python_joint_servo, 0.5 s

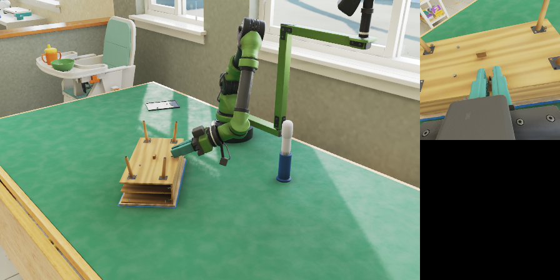R joints -65 36 -18 120 -90 72 130, 375 131 97, 65 -64 -41, -70 -72 0, 11. Camera 1105 1139 717, -59 -68 -42, -76 66 0
arm.servo_j([-1.129, 0.630, -0.312, 2.093, -1.563, 1.253, 2.268])
arm.gripper.move(0.011)

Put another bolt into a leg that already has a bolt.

arm.servo_j([-1.083, 0.714, -0.214, 2.078, -1.722, 1.448, 2.325])
